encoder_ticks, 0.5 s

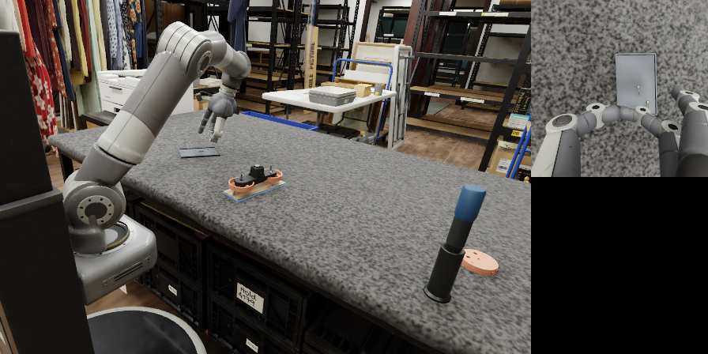R joints 24 32 50 82 -38 99 -60, 578 159 68, -21 23 -95, 60 80 6, 0, tips 0 -11 158, 30 94 176, 0 8 160, -30 94 176. Torso joints 445. Base. Camera -236 -680 427, 75 53 -40, 60 -80 7
2323,2412,2615,2985,1619,3172,1366,0,0,-11,158,30,94,176,0,8,160,-30,94,176,445,0,0,2048

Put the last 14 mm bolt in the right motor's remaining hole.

2383,2263,2582,3096,1731,3055,1614,0,0,-2,153,30,95,176,0,-7,151,-30,95,176,445,0,0,2048
